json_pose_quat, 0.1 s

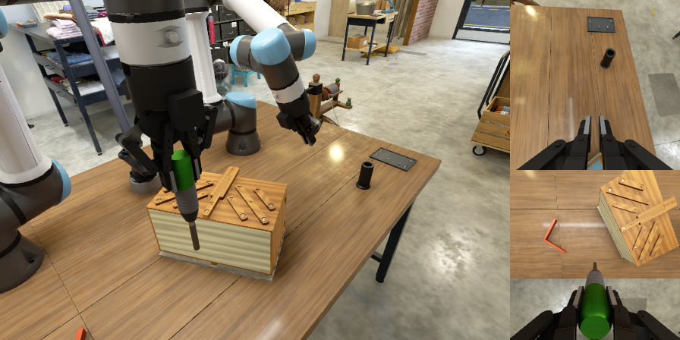R 547 -145 395, 0 0 -100, 0 100 0, 31. L 464 293 242, 14 42 -90, 99 -10 11, 10. Camera 854 -306 619, -58 58 -57, 72 70 -3
{"right": {"position": [0.547, -0.145, 0.395], "rotation": [0.000, -0.001, -1.000, -0.001], "gripper": 0.031}, "left": {"position": [0.464, 0.293, 0.242], "rotation": [0.108, -0.715, -0.662, -0.200], "gripper": 0.010}}

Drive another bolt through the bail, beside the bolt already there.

{"right": {"position": [0.551, -0.189, 0.397], "rotation": [0.001, -0.001, -1.000, 0.002], "gripper": 0.021}, "left": {"position": [0.467, 0.331, 0.230], "rotation": [0.122, -0.639, -0.744, -0.150]}}
